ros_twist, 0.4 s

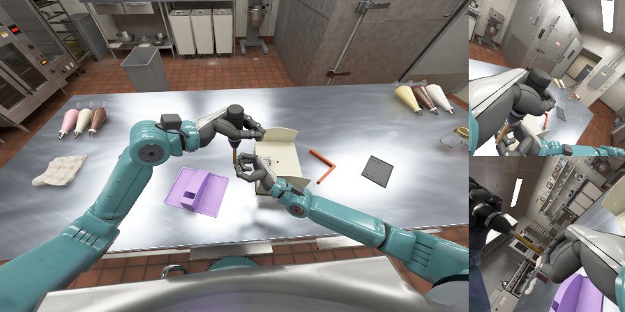R 399 -24 210, 3 99 17, 100 -3 2, 0, tips 18 41 106, 19 53 107, 6 45 64. L 384 -83 359, -31 -92 -24, -94 33 -4, 0, tips 15 -43 123, 21 -48 125, 5 -41 122. Base. Head -5 53. Camera 138 -6 606, 60 -5 -80, -9 -100 0

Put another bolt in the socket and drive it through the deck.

right_twist: {linear: {x: 0.000, y: 0.000, z: 0.000}, angular: {x: 0.00, y: 0.00, z: 0.00}}
right_gripper: {position: 0.000}
right_thumb: {thumb_x: 0.000, thumb_y: 0.000, thumb_z: 0.000}
right_index: {index_x: 0.000, index_y: 0.000, index_z: 0.000}
right_middle: {middle_x: 0.000, middle_y: 0.000, middle_z: 0.000}
left_twist: {linear: {x: 0.003, y: 0.004, z: -0.002}, angular: {x: 0.00, y: 0.00, z: 0.00}}
left_gripper: {position: 0.000}
left_thumb: {thumb_x: 0.000, thumb_y: 0.000, thumb_z: 0.000}
left_index: {index_x: 0.000, index_y: 0.000, index_z: 0.000}
left_middle: {middle_x: 0.000, middle_y: 0.000, middle_z: 0.000}
cmd_vel: {linear: {x: 0.000, y: 0.000}, angular: {z: 0.000}}
head: {pan: 0.00, tilt: 0.00}
